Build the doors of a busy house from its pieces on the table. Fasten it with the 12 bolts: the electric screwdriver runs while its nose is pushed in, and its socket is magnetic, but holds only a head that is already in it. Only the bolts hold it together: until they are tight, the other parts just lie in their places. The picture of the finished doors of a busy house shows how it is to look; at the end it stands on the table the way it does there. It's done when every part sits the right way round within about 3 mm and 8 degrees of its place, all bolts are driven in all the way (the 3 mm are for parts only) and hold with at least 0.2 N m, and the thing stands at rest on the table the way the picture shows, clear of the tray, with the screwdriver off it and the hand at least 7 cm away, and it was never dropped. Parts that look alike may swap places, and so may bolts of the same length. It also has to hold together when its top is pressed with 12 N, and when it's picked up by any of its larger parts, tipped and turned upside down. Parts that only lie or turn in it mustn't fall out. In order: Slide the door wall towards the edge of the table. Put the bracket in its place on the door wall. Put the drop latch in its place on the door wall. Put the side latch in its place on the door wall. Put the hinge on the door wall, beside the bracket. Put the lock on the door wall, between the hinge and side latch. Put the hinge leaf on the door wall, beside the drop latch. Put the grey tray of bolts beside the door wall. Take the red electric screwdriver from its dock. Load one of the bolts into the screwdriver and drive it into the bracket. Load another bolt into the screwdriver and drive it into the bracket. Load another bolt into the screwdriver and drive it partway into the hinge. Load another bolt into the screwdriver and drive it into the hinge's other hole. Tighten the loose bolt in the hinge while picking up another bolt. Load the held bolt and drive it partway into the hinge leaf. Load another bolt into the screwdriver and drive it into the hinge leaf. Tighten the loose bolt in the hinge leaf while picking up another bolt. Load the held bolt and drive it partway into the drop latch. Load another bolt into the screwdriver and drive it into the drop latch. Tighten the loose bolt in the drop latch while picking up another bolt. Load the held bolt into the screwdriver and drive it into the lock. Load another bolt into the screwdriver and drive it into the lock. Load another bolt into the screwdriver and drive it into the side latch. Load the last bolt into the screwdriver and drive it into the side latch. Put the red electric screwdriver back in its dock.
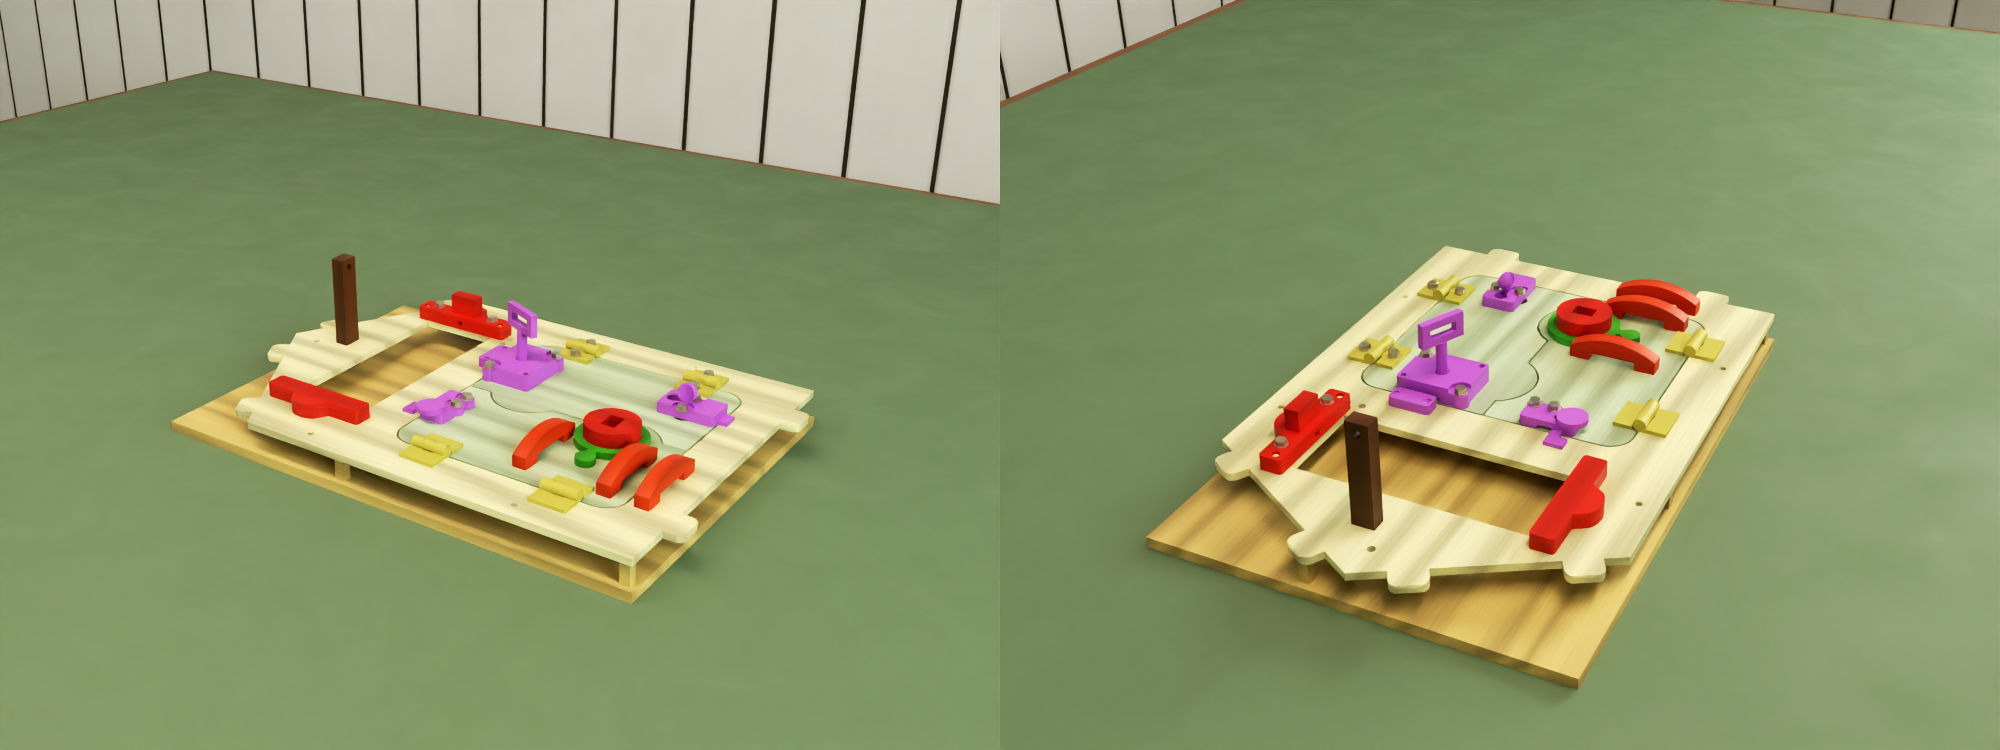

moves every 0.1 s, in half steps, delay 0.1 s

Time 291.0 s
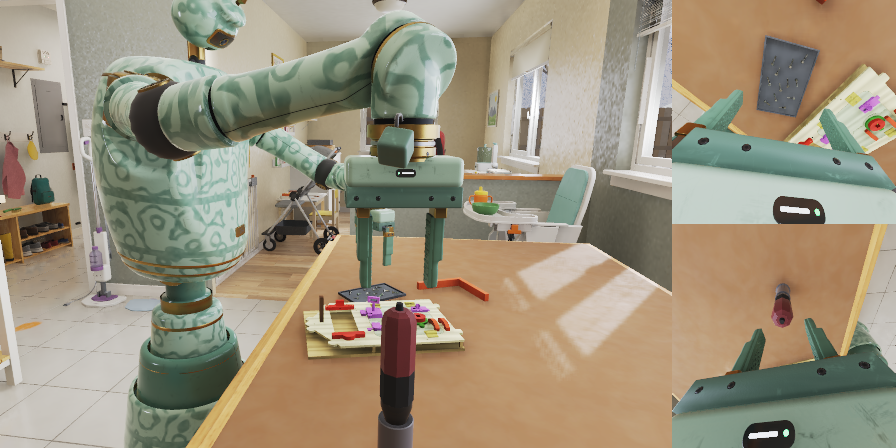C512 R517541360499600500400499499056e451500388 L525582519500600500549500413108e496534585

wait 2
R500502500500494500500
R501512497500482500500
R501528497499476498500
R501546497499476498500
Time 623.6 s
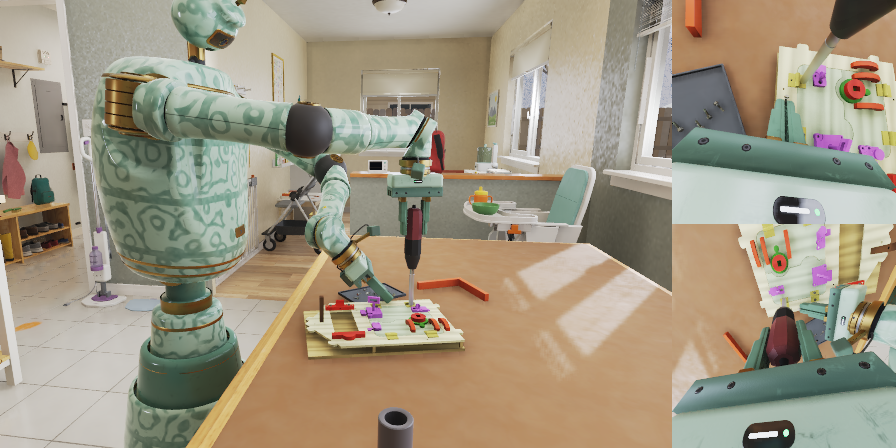C512 R545557487500600498401500489034e489502441 L533599493569572498498500400002e498529560

hold
hold
hold
hold
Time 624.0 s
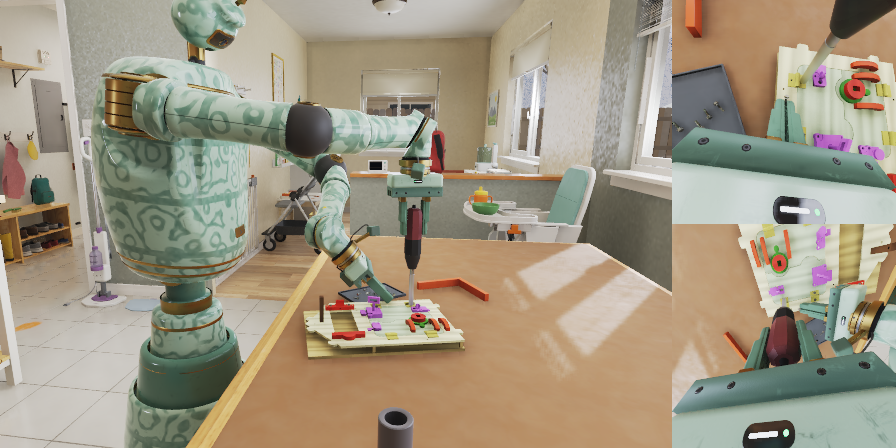C512 R545557487500600498401500489034e489502441 L533599493569572498498500400002e498529560

hold
hold
hold
hold
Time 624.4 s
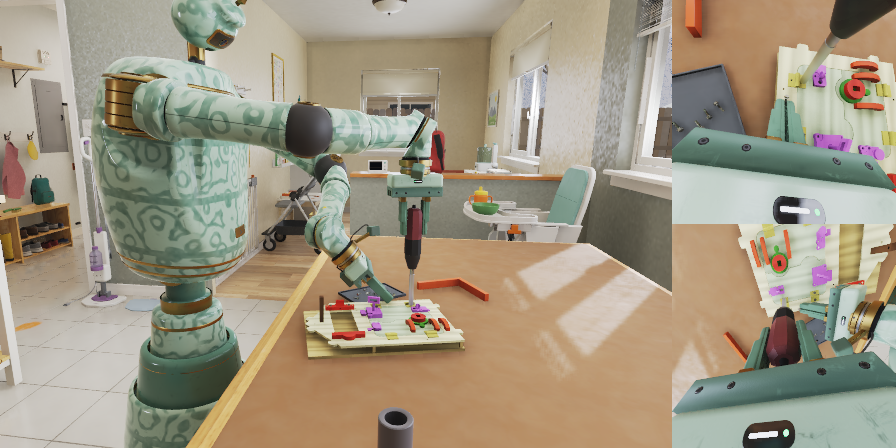C512 R545557487500600498401500489034e489502441 L533599493569572498498500400002e498529560

hold
hold
hold
R500494500
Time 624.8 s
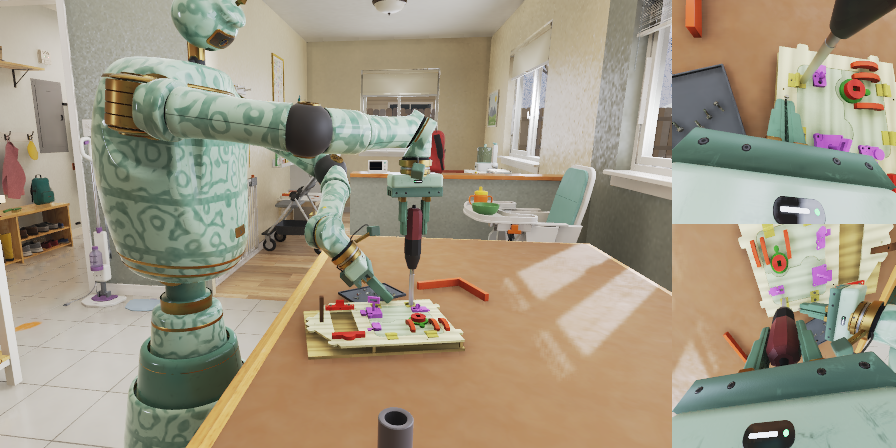C512 R545557487500600498401500489034e489502441 L533599493569572498498500400002e498529560

R500490500
R500480500
R501470502
R501456502
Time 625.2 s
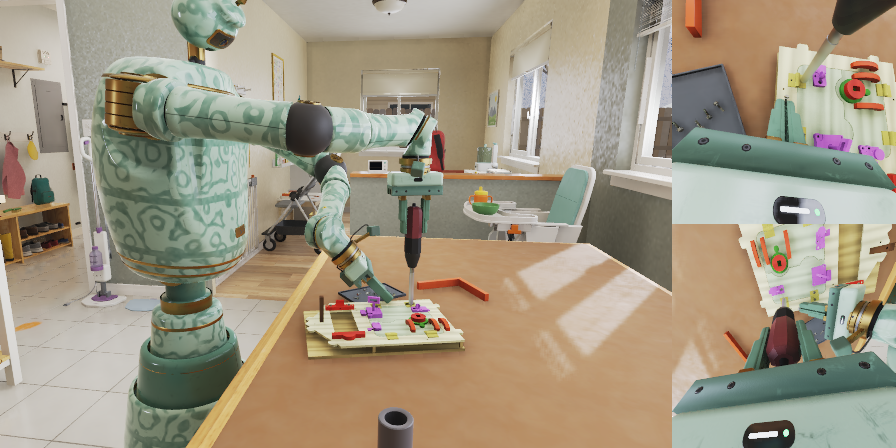C512 R544555487500600498401500489034e489501441 L533599493569572498498500400002e498529560

R501442502 L497510502
R500426500 L497506502
R500416500 L497498502
R500424500 L491484501
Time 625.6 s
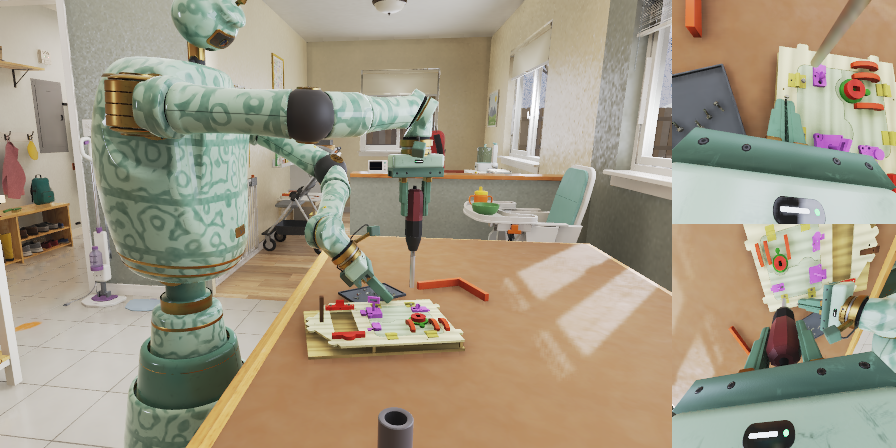C512 R545545487500600498401500489034e489495441 L533599493569573498498500400002e498529560

R498444501 L486466500
R488464501 L476450500499500498500
R476480500 L465444502499502496500
R450486497 L460446498497508485500
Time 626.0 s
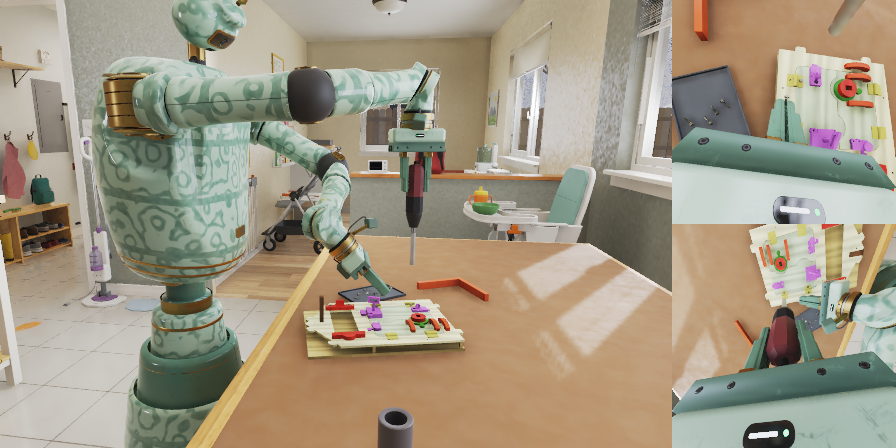C512 R544533487500600498401500489034e489487440 L530593493568573498498499400002e500527562

R426484497501500502500 L459454493494512470500
R417488495 L463468491492518452500e491516497
R423498496501500502500 L466478489490524439500
R446506498501500502500 L471482488489526433500
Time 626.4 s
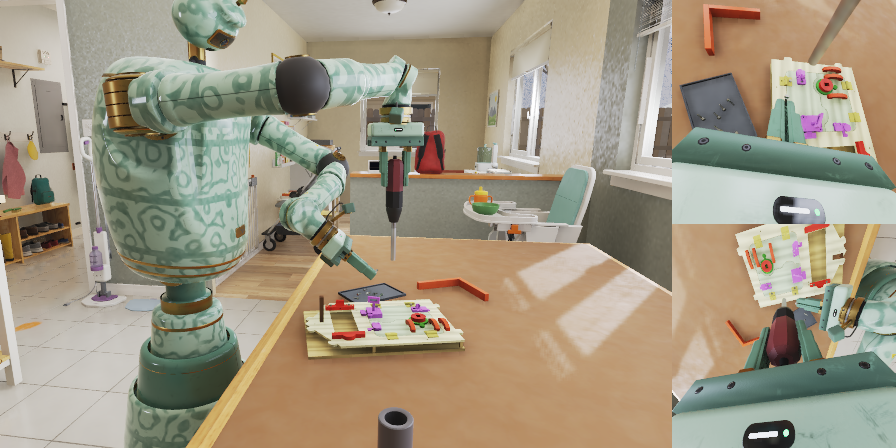C512 R531530487500600499401500489034e486485430 L522583492580559489489497401002e499528563

R472508502 L471480488487524434500
R489506502 L479484487489520445500
L496488486492516460500
L511492488496510476500
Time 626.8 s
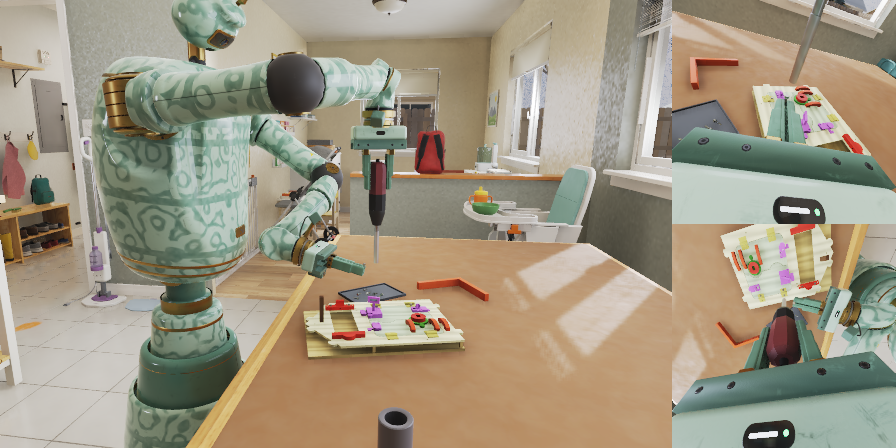C512 R524532487500600499401500489034e485485426 L517580489594514470470499405002e495535561

L518496491498504489500
L516500494e505488489
hold
hold
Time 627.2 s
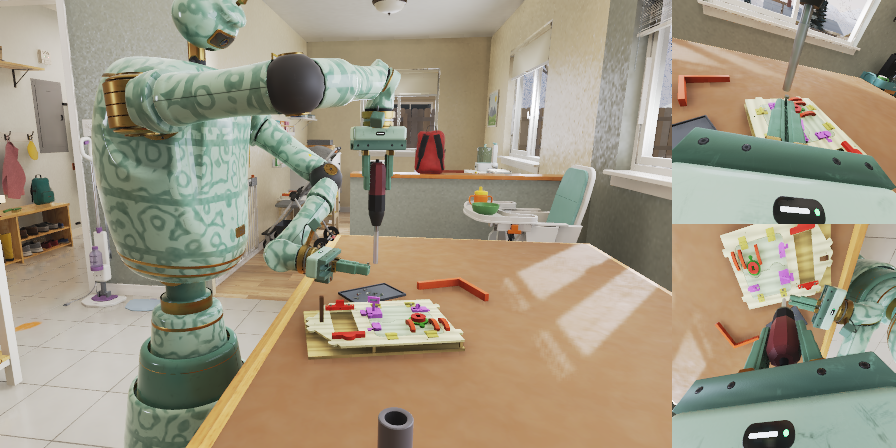C512 R524532487500600499401500489034e485485426 L520579487594507467467499406002e495534559

L498500501
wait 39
L502498499
L506500498
L511502498
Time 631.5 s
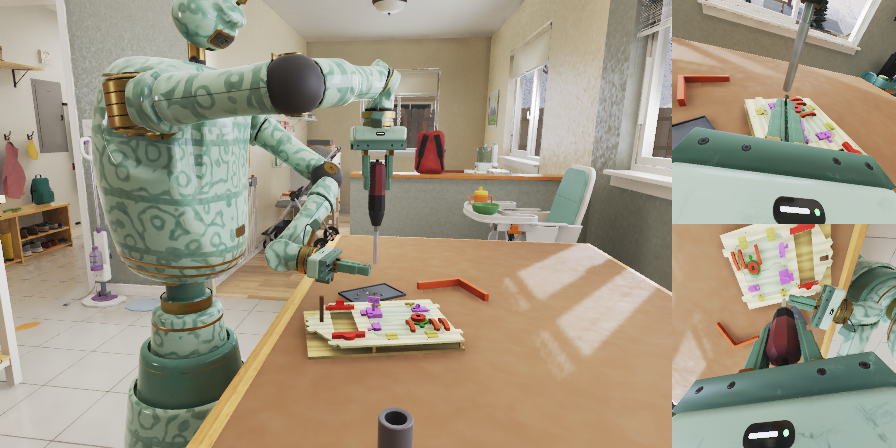C512 R524532487500600499401500489034e485485426 L521579487594507467467499406002e495534559

L512500497
L511498495
L506496498
L501492502
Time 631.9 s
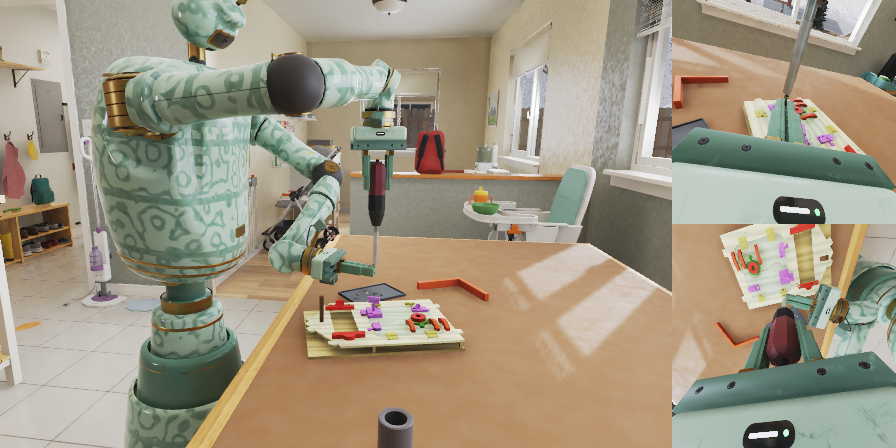C512 R524532487500600499401500489034e485485426 L523579487594507467467499406002e496533558

L498490501
L497488499
L497488499
L497486502
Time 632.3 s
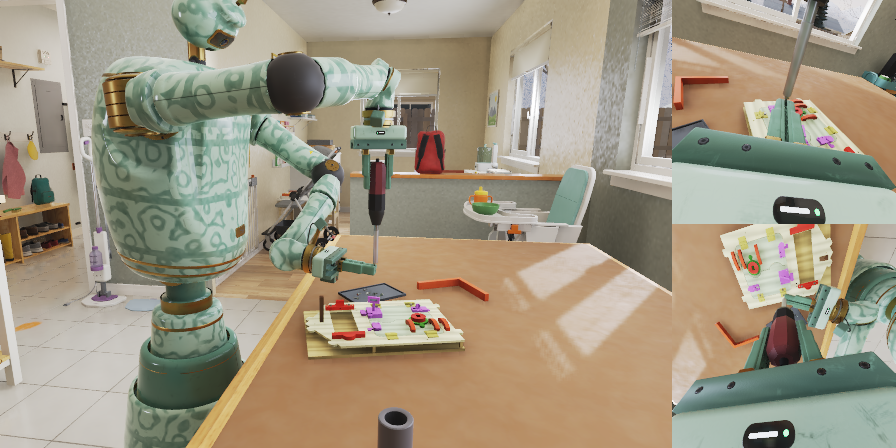C512 R524532487499600499401499489034e485485426 L523578487594508467467499406002e496532558

L498484501
L497484499
L499486498
L500486500
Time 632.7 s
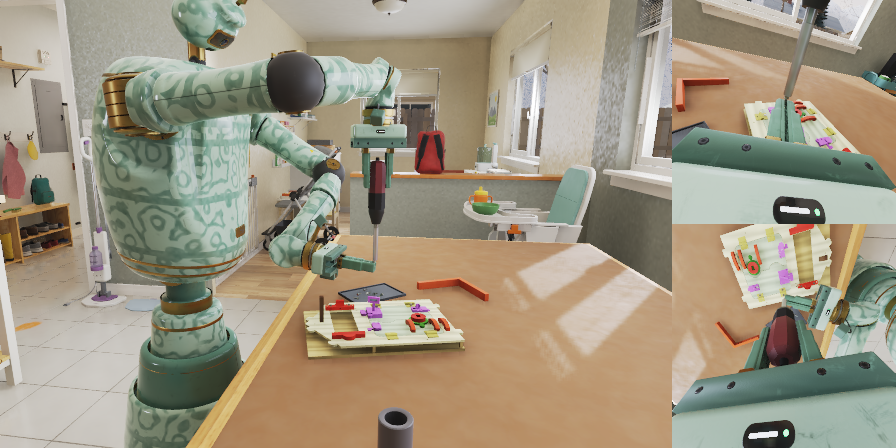C512 R524531487499600499401499489034e485484426 L523577487594508467467499406002e497531559

hold
hold
hold
L499496498501500497500
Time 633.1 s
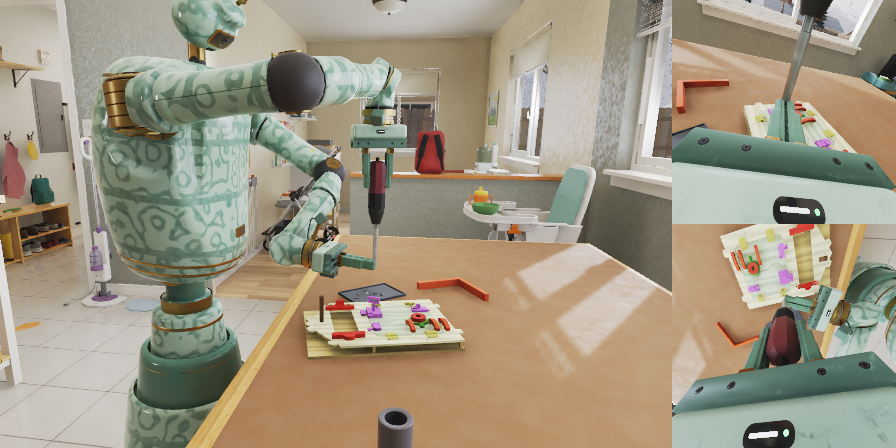C512 R524531487499600499401499489034e485484426 L523576487594508467467499406002e497531560

hold
hold
L498494501
hold
